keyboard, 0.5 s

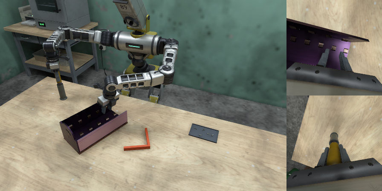R -531 667 1134, 0 100 0, 35 0 -94, 31. L -199 733 905, -22 95 21, 69 0 73, 33. Base. Camera 824, 0 58 82, 100 -1 0

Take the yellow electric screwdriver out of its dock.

R> r64 x31 L> d55 r27 s11 q10 l4 x6
